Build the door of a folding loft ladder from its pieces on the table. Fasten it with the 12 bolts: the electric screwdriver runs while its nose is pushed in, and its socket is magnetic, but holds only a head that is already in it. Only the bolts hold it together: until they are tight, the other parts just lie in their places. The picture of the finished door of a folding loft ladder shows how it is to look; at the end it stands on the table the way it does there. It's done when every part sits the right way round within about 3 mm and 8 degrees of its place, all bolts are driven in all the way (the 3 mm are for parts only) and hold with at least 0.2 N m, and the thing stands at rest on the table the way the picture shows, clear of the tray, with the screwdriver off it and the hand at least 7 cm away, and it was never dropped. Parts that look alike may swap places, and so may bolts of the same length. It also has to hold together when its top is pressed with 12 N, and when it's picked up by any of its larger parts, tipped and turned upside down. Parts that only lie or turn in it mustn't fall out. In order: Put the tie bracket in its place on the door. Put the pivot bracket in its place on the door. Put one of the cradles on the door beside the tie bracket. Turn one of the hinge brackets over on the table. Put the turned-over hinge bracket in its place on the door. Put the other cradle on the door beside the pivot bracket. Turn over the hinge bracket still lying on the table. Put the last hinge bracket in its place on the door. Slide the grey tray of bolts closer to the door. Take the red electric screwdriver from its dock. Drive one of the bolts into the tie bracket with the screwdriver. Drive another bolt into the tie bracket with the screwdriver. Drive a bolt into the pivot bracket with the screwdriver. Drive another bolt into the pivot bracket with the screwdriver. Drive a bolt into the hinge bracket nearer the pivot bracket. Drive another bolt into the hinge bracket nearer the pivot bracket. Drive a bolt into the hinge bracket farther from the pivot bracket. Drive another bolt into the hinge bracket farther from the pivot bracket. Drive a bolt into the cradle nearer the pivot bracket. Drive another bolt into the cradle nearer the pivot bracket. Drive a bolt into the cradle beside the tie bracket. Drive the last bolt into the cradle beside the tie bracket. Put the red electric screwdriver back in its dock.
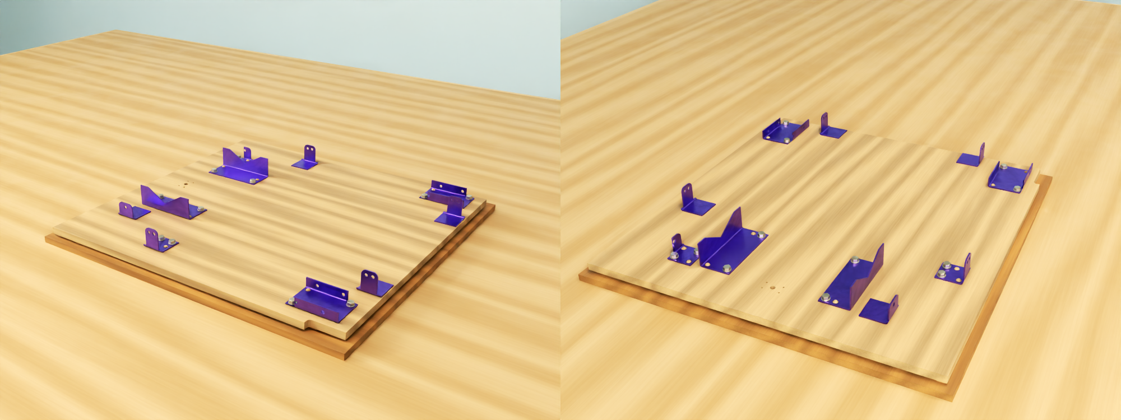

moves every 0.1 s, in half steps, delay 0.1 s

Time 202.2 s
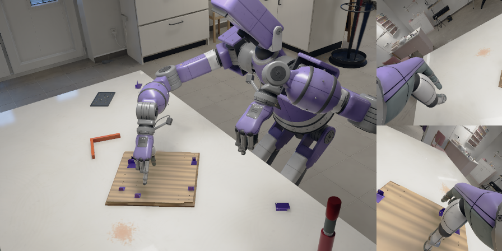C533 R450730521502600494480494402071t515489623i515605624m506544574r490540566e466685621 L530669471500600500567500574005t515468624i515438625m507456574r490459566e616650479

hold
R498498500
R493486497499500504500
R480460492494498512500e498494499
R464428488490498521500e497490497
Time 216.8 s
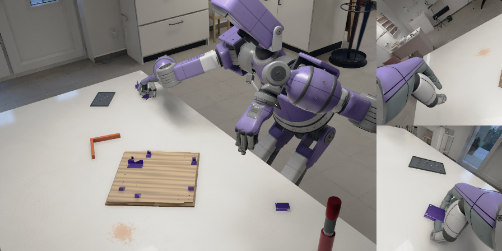C533 R428750699488596476412501547017t517524606i518567608m506544574r490540566e466687632 L530669471500600500567500574005t515468624i515438625m507456574r490459566e616650479

Rt500502499i501496499
Rm500500497r500500497
Rt499503499m500500497r500500497
Rm500500497
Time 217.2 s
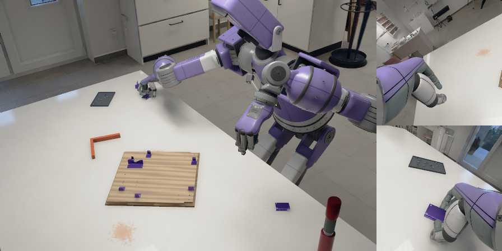C533 R429750699488596476412501547016t518525606i518566608m506544571r490540563e466687632 L530669471500600500567500574005t515468624i515438625m507456574r490459566e616650479

R500494500i500496499m500500497r500501498
R500486498501500498500t499502499m500500497r500501498e496486493
R500474492506502492500
R500466482512506483500r500501499
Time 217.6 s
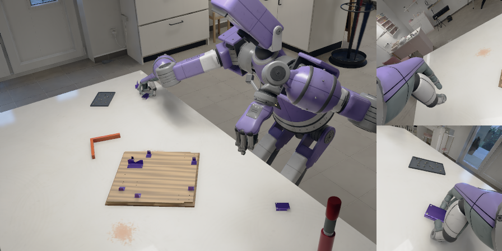C533 R428748699489597477412502547015t517525606i517567608m506544567r490541560e466686632 L530669471500600500567500574005t515468624i515438625m507456574r490459566e616650479

R503468469525514467500
R504474456535518455500
R507480451542520449500t500501499
R507482451545520446500
